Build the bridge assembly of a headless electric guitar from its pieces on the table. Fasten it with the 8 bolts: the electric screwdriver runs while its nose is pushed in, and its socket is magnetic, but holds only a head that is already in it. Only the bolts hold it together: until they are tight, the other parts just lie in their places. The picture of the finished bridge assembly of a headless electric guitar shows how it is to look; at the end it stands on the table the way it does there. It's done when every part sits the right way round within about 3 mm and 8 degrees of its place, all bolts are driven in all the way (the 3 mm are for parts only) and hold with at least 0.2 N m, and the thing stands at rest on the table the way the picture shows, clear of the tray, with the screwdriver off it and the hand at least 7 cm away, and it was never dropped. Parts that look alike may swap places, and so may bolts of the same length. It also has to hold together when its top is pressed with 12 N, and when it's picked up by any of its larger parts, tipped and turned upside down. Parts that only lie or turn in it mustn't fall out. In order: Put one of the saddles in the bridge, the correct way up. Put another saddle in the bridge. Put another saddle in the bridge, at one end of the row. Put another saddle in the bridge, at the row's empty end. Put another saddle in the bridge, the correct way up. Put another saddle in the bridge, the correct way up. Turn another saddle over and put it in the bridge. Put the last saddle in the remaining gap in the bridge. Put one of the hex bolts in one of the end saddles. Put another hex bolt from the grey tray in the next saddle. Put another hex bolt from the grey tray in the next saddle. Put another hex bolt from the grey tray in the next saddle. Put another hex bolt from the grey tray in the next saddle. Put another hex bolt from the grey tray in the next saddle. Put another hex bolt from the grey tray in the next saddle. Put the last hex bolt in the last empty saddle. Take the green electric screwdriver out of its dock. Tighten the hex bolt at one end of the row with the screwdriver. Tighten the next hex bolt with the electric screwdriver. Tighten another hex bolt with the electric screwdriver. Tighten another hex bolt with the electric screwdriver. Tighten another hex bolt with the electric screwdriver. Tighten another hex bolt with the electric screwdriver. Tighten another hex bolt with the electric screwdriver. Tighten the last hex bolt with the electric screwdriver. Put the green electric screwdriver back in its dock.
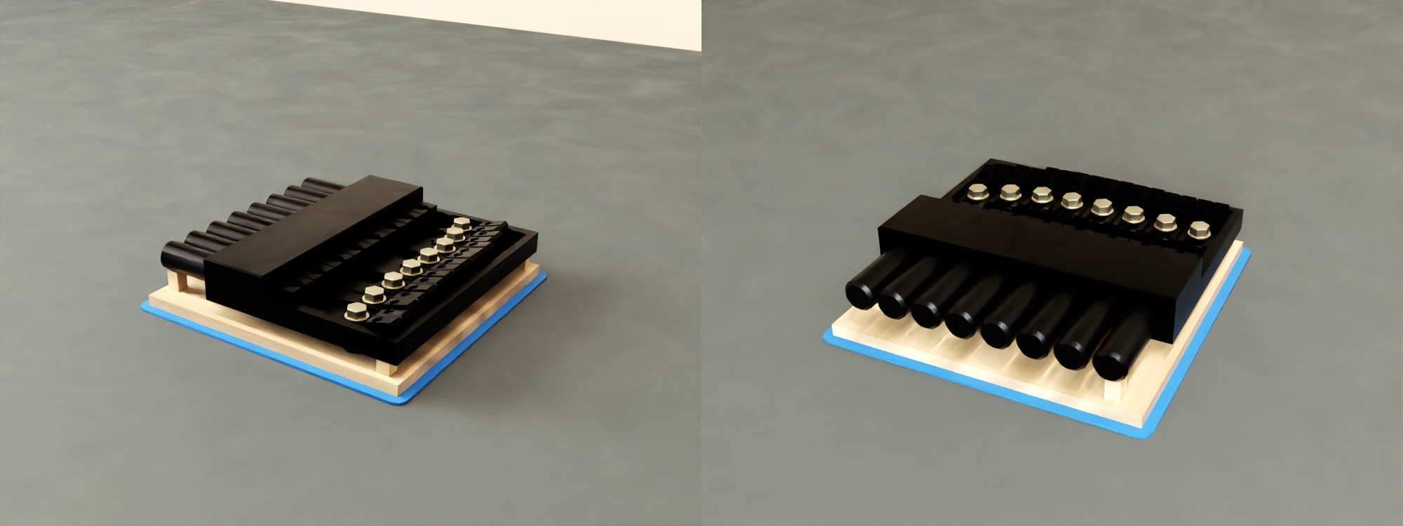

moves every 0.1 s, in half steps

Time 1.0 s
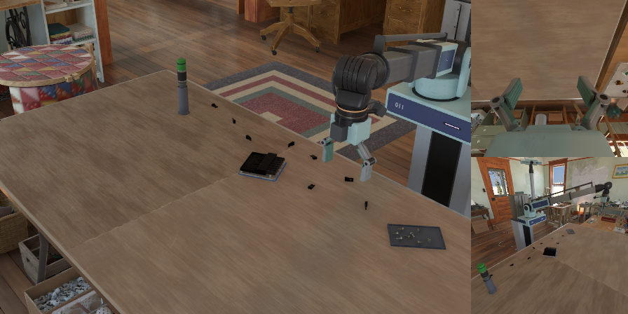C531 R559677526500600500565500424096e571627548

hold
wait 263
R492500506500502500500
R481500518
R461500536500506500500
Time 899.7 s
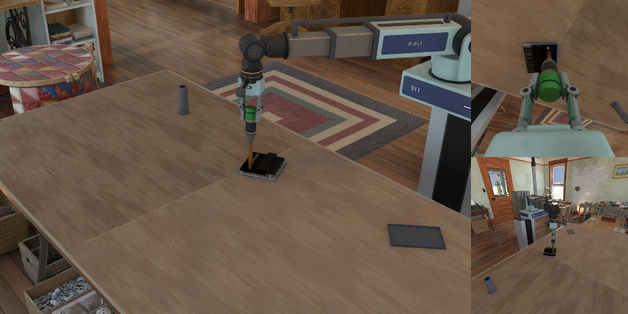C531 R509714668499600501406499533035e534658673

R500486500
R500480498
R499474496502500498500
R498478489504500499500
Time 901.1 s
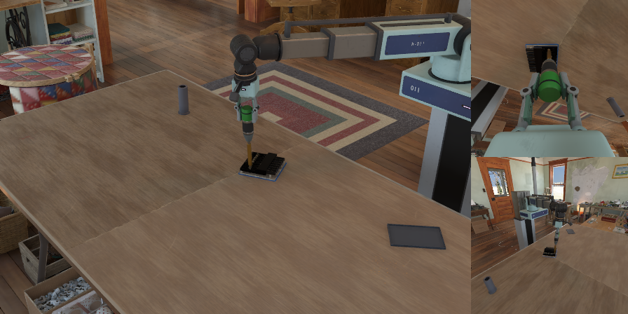C531 R506710661505599510406502533035e527655662

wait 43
R500498498
R499500496502500500500
R498502491
hold
R499502496
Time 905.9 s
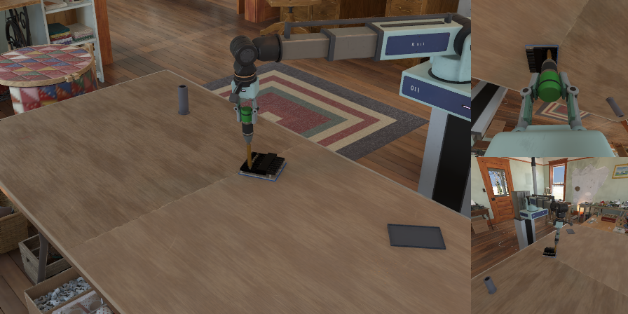C531 R506711660505599510406501533035e527655661

R500502498
R500502498
R500504498
R500504500
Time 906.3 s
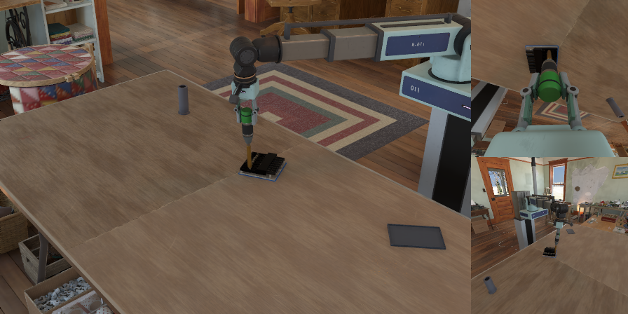C531 R506712659505599510406501533035e527656661

R499506504
R499506504498500500500
R501508504
R502510502
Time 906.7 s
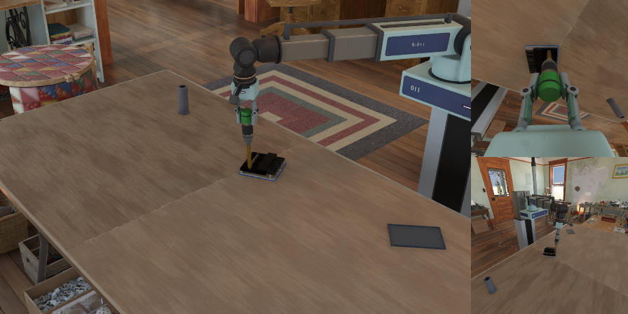C531 R506712660505599510406501533035e527656661

R502512502
R502512502
R503508507498500502500
R504506509495500503500
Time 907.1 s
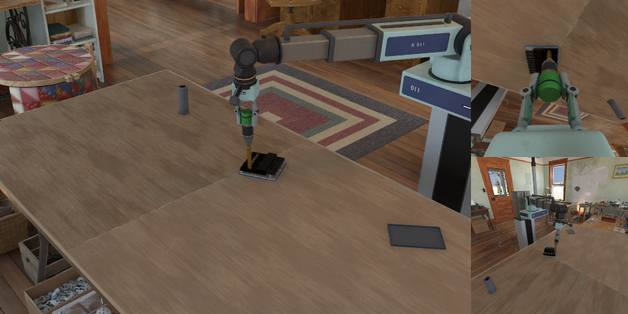C531 R506713660505599509406501533035e527657662

R506504512493500505500
R508504512493500505500
R508506510493500505500
R508506512493500505500
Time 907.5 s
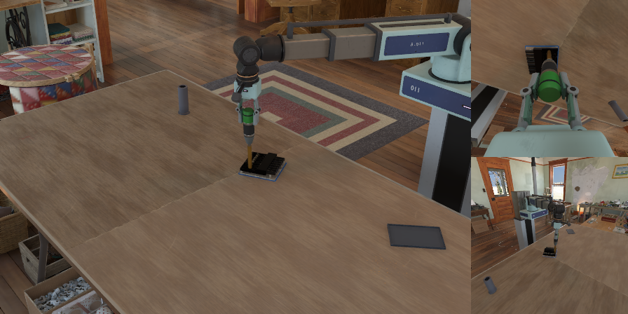C531 R507713662503600505406501533035e530657666

R506506512493500505500
R506506512493500505500
R506506508
hold
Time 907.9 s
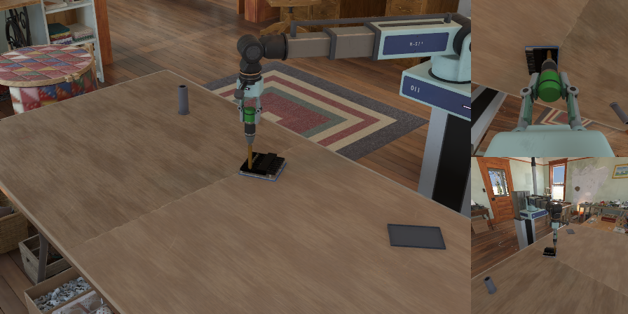C531 R508713664500600501406500533035e532657670

R502508500
hold
hold
hold
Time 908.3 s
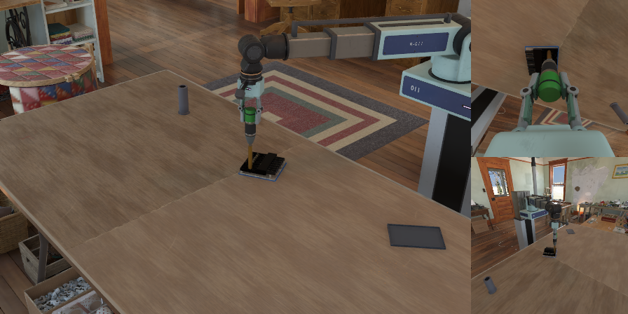C531 R509714664500600501406499533035e533657670

R500508500
hold
hold
hold
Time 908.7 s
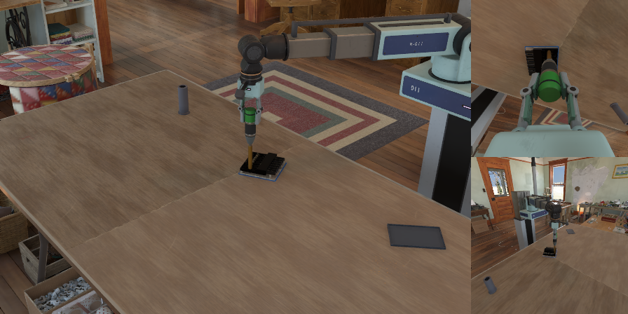C531 R508714664500600501406499533035e533658670

R500508500
hold
hold
R500508500
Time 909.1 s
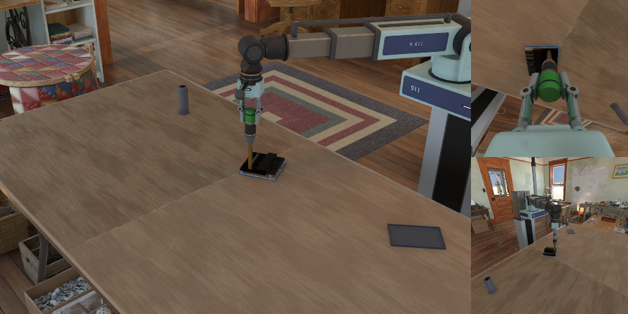C531 R508714664500600501406499533035e533658670

hold
hold
R500508500
hold
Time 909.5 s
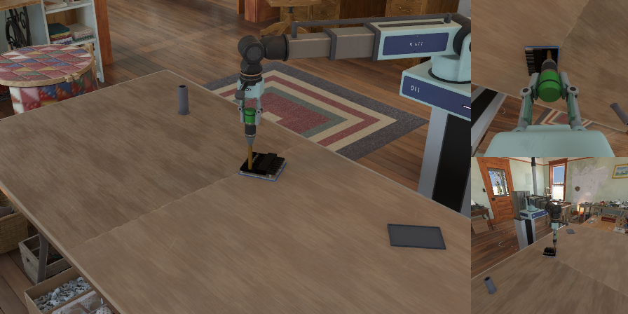C531 R508714664500600501406499533035e533658670

hold
hold
hold
hold
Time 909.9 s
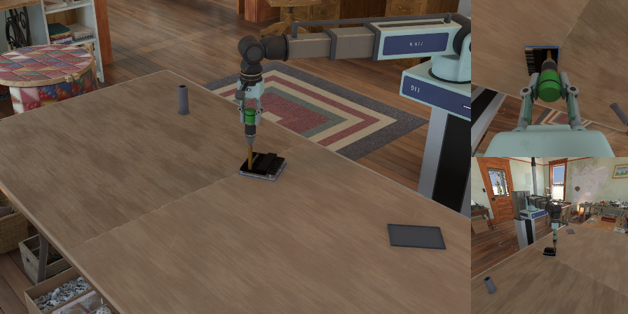C531 R508714664500600501406499533035e533658670

hold
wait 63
R502498500
R502482500
R496464507
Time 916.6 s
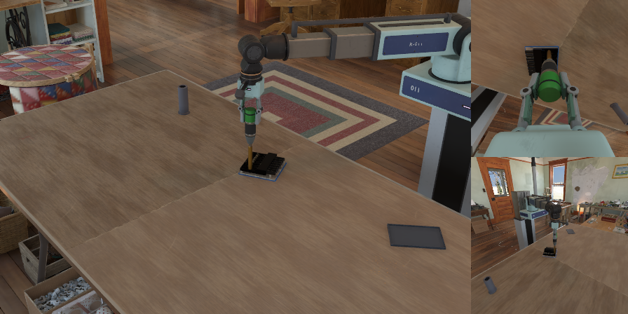C531 R509713664500600501406499533035e533657670

R489450522
R475442548
R458444575
R445454598
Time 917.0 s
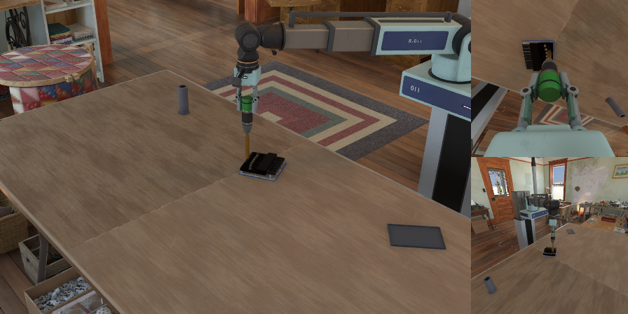C531 R506706669500600501406500533035e530650676

R440460609
R439468613
R437472613
R437474613
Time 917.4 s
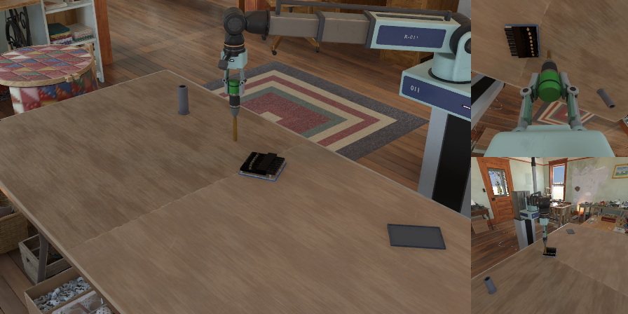C531 R495699690500600501406500533035e519645692

R437476615
R437476615
R437478615
R437478613
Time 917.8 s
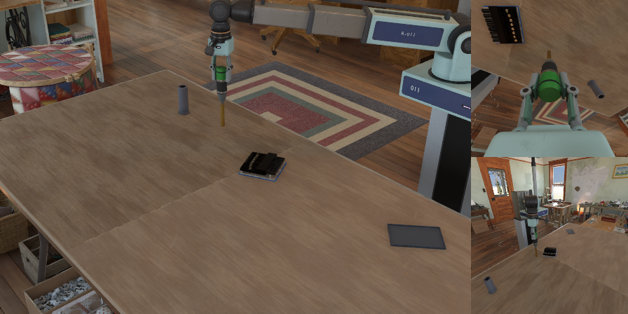C531 R484695710500600501406500533035e509641709

R437478613
R437478613
R437480615
R436482617
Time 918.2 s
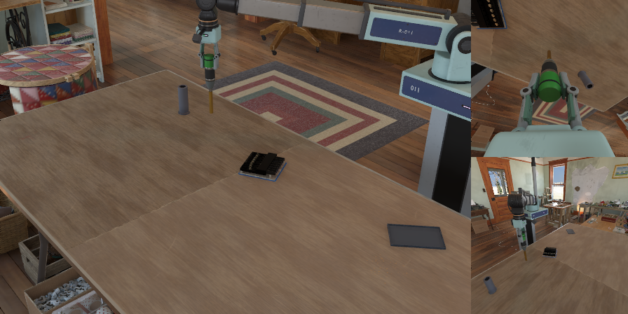C531 R474693726500600501406500533035e498638726

R436482617500500502500
R436482617
R436484617
R434484616
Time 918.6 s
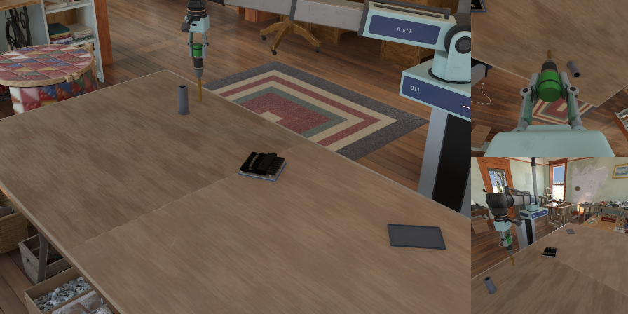C531 R463690746500600500406500533035e487636744

R434486616
R437486615
R440486611
R444488602
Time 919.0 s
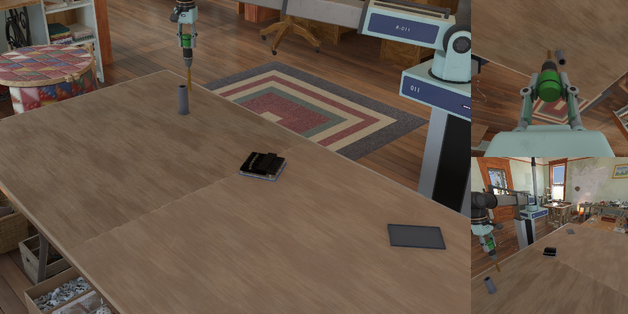C531 R451688769500600500406500533035e475634761

R451492587
R465500564
R481510537
R494512517
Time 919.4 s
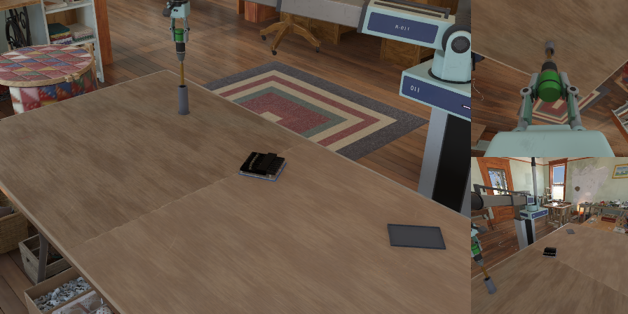C531 R444688781499600500406499533035e468634773

hold
hold
hold
hold
hold
hold
R500498500
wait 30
R500502500
